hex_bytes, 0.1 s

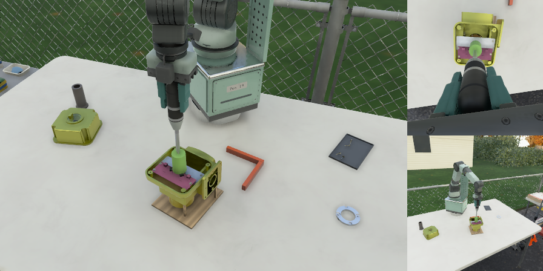R -67 463 663, 0 100 0, 94 0 -35, 36. Camera 810, 0 65 76, 100 0 0

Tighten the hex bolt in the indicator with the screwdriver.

7F980780A7F6804744FF6
